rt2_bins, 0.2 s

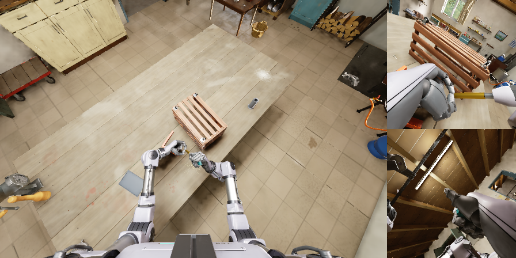R 271 24 257, -33 86 39, 79 3 61, 0, tips 68 94 80, 21 32 66, 5 29 60, -10 27 57, -27 39 70. L 382 46 80, -21 -86 -46, -98 16 14, 0, tips 15 -40 108, 21 -50 110, 5 -44 68, -11 -41 60, -27 -38 55. Base. Head 0 69. Camera 216 0 869, 36 0 -93, 0 -100 0

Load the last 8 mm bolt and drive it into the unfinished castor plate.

0 125 127 126 121 121 142 254 128 128 128 128 128 128 128 128 128 128 128 128 128 128 128 128 128 129 135 136 115 255 128 128 128 128 128 128 128 128 128 128 128 128 128 128 128 128 128 128 128 128
